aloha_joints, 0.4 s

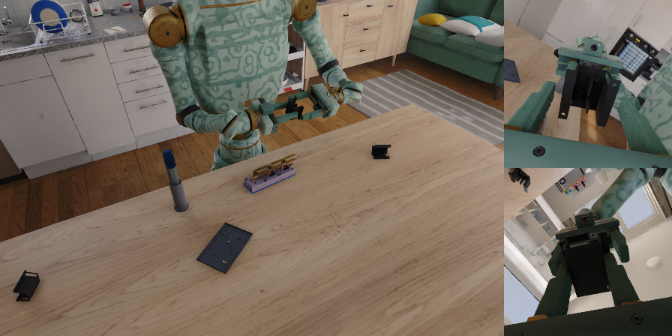R joints 1 -4 -14 117 107 -97 -17, 329 50 997, 0 100 -5, -94 2 35, 37. L joints 1 32 -14 116 136 -77 -36, 329 81 996, 0 -100 1, -94 1 35, 73. Torso joints 356. Base. Camera 1122 -447 1517, -71 31 -63, 44 90 -5
[0.021, 0.550, -0.248, 2.033, 2.380, -1.344, -0.629, 0.66, 0.013, -0.067, -0.240, 2.040, 1.867, -1.686, -0.297, 0.33, 0.356, 0.000, 0.000, 0.000]

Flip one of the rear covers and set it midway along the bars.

[0.018, 0.557, -0.242, 2.031, 2.390, -1.349, -0.633, 0.66, 0.016, -0.028, -0.224, 2.061, 1.896, -1.689, -0.282, 0.25, 0.356, 0.000, 0.000, 0.000]
